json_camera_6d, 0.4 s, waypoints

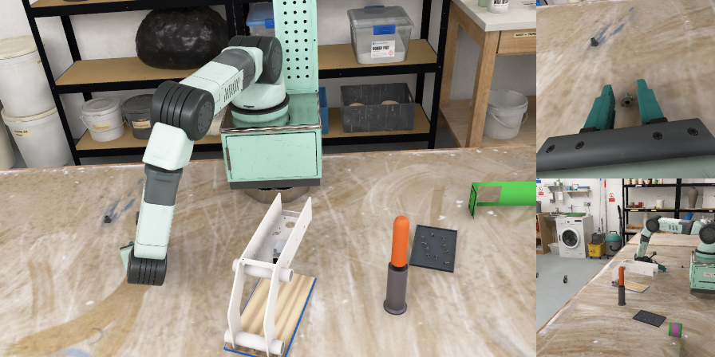R -310 164 1259, -28 -8 96, 93 -25 26, 34. Camera 1579, -8 -84 -54
{"arm": {"position": [-0.310, 0.164, 1.259], "rotation": [-0.222, -0.965, -0.142, 0.933, -0.252, 0.256], "gripper": 0.034}}

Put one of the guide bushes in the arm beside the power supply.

{"arm": {"position": [-0.308, 0.177, 1.267], "rotation": [-0.221, -0.965, -0.141, 0.934, -0.252, 0.255], "gripper": 0.034}}
